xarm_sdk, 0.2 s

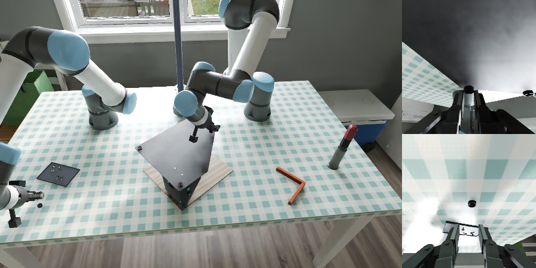R 569 -565 831, -58 -1 -81, 1 -100 1, 33. L 354 115 930, -46 38 -81, -64 -77 0, 16. Camera 1165 -8 1638, -74 7 -67, 9 100 1
right.set_servo_cartesian([569.5, -565.0, 831.5, 179.5, 35.4, 0.1])
right.set_gripper_position(324)
left.set_servo_cartesian([353.8, 115.3, 929.6, -180.0, 36.4, -39.8])
left.set_gripper_position(164)

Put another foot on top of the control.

left.set_servo_cartesian([353.8, 115.3, 928.6, -180.0, 36.3, -39.8])
left.set_gripper_position(275)
